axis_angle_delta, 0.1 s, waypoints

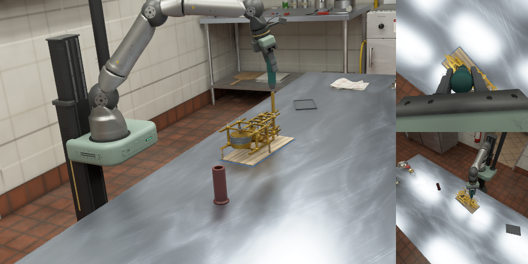R 644 248 1057, 20 19 -96, 70 -71 0, 35. Base. Camera 1365 -1414 1443, -51 80 -32, 85 51 -9

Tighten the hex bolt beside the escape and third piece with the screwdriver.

position: 0.0 0.0 -0.5; rotation: -0.05 -0.36 0.93 0.5; gripper: 2.5
base: 0.0 0.0 0.0
